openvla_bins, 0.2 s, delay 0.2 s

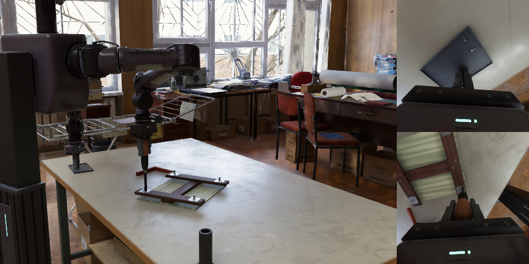R -216 81 1756, 1 98 22, -56 19 -81, 34. L -617 177 2214, 0 98 21, -28 20 -94, 2. Base. Camera 651, 0 -98 -21

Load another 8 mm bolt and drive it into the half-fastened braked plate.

129 127 128 128 128 128 2 128 128 128 128 128 128 0 128 128 128
